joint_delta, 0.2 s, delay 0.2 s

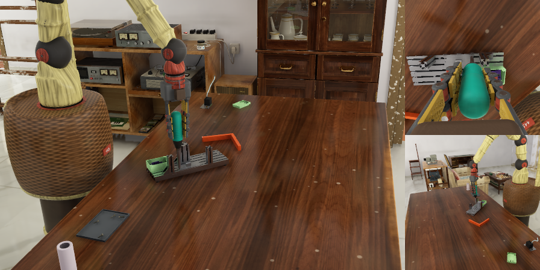R joints 8 8 39 97 -1 37 41, 523 -70 174, -2 -1 -100, -74 -67 2, 36. Torso joints 247. Base. Camera 1083 -1502 809, -29 87 -39, 95 29 -4

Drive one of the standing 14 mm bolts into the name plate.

R498504503499495495506464
